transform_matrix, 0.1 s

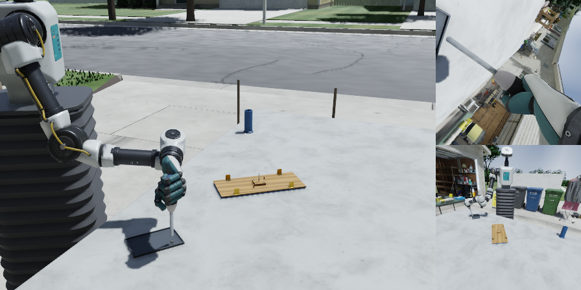R 385 -490 179, -66 -72 -22, 75 -62 -23, 0, tips 35 64 102, 20 38 67, 6 36 68, -9 32 63, -23 34 56. Base. Camera 470 -1457 692, 8 93 -35, 100 -9 -1
matrix: -0.026 0.753 -0.658 0.385 0.314 -0.619 -0.720 -0.490 -0.949 -0.225 -0.221 0.179; gripper: 0.000; thumb: 0.035 0.064 0.102; index: 0.020 0.038 0.067; middle: 0.006 0.036 0.068; ring: -0.009 0.032 0.063; little: -0.023 0.034 0.056
base: 0.000 0.000 0.000

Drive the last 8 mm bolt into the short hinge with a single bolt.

matrix: -0.022 0.754 -0.656 0.383 0.318 -0.617 -0.720 -0.492 -0.948 -0.225 -0.226 0.166; thumb: 0.035 0.065 0.102; index: 0.022 0.047 0.059; middle: 0.005 0.045 0.061; ring: -0.010 0.042 0.049; little: -0.022 0.043 0.051
